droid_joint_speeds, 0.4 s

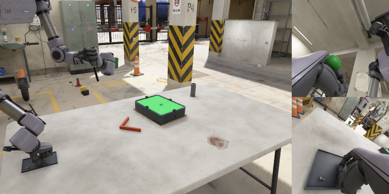R joints 0 11 58 49 -76 -122, 261 -272 0, 0 0 -100, -19 98 0, 0, tips 15 40 107, 21 51 109, 5 44 65, -12 42 58, -27 39 53. L joints 11 -1 80 126 -103 -26, 359 14 464, -72 -68 16, -54 39 -75, 0, tips 15 -22 123, 19 -28 114, 5 -43 76, -11 -39 75, -27 -36 73. Torso joints 685. Base. Camera 883 -973 641, -17 92 -37, 98 18 -1

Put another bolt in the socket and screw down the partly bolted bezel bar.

[-0.05, 0.01, 0.13, 0.00, -0.05, 0.06, 1.00, 0.000, 0.000, 0.000, 0.000, 0.000, 0.000, 0.000, 0.000, 0.000, 0.000, 0.000, 0.000, 0.000, 0.000, 0.000, 0.00, 0.00, 0.00, 0.00, 0.00, 0.00, 1.00, 0.000, 0.000, 0.000, 0.000, 0.000, 0.000, 0.000, 0.000, 0.000, 0.000, 0.000, 0.000, 0.000, 0.000, 0.000, 0.000, 0.000, 0.000, 0.000]
